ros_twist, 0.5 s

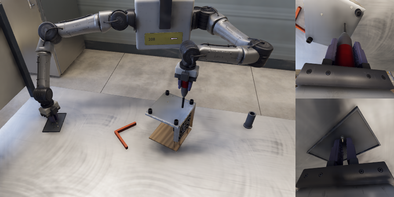R 295 -640 17, 6 9 -99, -84 55 0, 12. L 434 63 321, 0 0 -100, 41 91 0, 34. Base. Camera 1281 -154 960, -77 4 -64, 6 100 -1

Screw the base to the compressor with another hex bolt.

right_twist: {linear: {x: 0.000, y: 0.000, z: 0.000}, angular: {x: 0.00, y: 0.00, z: 0.00}}
right_gripper: {position: 0.000}
left_twist: {linear: {x: 0.000, y: 0.000, z: 0.000}, angular: {x: 0.00, y: 0.00, z: 0.00}}
left_gripper: {position: 0.000}
cmd_vel: {linear: {x: 0.000, y: 0.000}, angular: {z: 0.000}}
